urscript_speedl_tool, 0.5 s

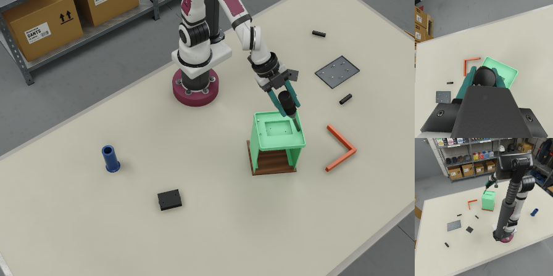R 234 1061 786, 49 82 -28, -82 34 -46, 35. Camera 2135, 0 84 54, 100 0 0

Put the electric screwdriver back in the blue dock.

speedl(in_tool([0.002, 0.017, -0.026, 0.09, 0.04, 0.03]), a=5)
rq_move(255)
